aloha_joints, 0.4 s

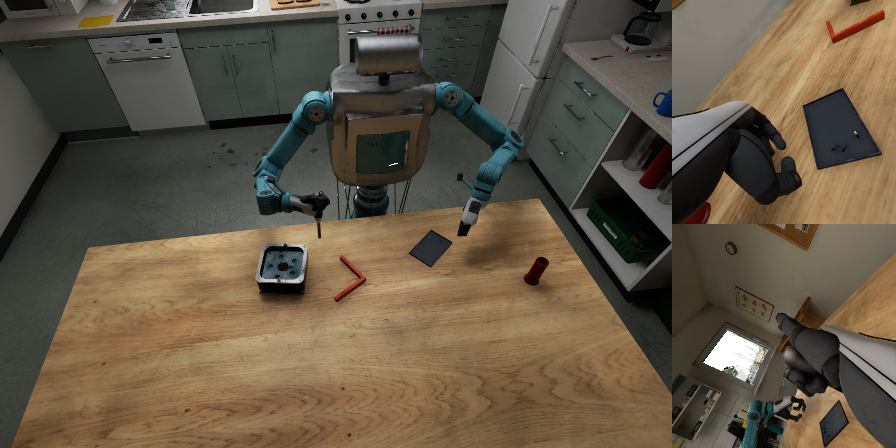R joints 18 41 5 106 133 -62 37, 449 -221 1082, -30 91 29, 94 34 -10, 0, tips 67 95 79, 21 31 70, 5 32 60. L joints 33 54 -30 120 57 -70 16, 463 228 842, -9 -7 -99, -87 49 4, 6, tips 18 -32 107, 18 -62 108, 6 -44 74. Torso joints 251. Base. Camera 1314 -293 1902, -66 6 -75, 12 99 -3
[0.583, 0.935, -0.524, 2.096, 0.994, -1.219, 0.283, 0.06, 0.018, -0.032, 0.107, 0.018, -0.062, 0.108, 0.006, -0.044, 0.074, 0.317, 0.723, 0.096, 1.849, 2.317, -1.083, 0.637, 0.00, 0.067, 0.095, 0.079, 0.021, 0.031, 0.070, 0.005, 0.032, 0.060, 0.251, 0.000, 0.000, 0.000]

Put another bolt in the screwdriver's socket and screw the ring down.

[0.583, 0.816, -0.627, 1.977, 1.032, -1.163, 0.115, 0.06, 0.018, -0.033, 0.106, 0.018, -0.061, 0.108, 0.006, -0.044, 0.074, 0.572, 0.606, -0.179, 1.784, 2.268, -1.152, 0.679, 0.00, 0.064, 0.096, 0.080, 0.022, 0.032, 0.064, 0.006, 0.035, 0.057, 0.251, 0.000, 0.000, 0.000]
